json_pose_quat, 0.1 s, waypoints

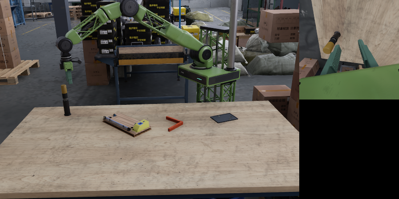R 1058 -79 261, -1 0 -100, 9 100 0, 50. Base. Camera 1531 1768 845, -46 -81 -37, -86 51 -3
{"arm": {"position": [1.058, -0.079, 0.261], "rotation": [0.004, -0.045, -0.999, 0.002], "gripper": 0.050}, "base": [0.000, 0.000, 0.000]}

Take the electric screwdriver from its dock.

{"arm": {"position": [1.057, -0.078, 0.262], "rotation": [0.003, -0.046, -0.999, 0.004]}, "base": [0.031, -0.018, -0.083]}
